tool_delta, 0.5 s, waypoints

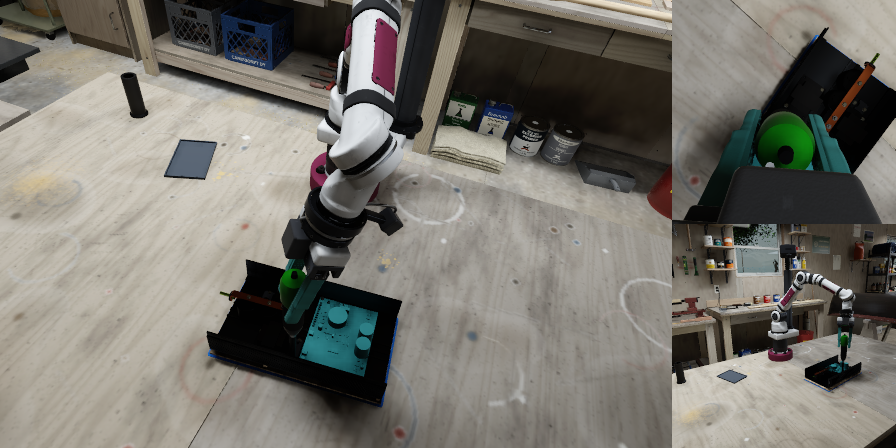R -21 475 314, -29 95 -8, -26 0 97, 37. Camera 1432, 6 72 69, 100 -8 0

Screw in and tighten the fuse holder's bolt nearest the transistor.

R500500499500500500483
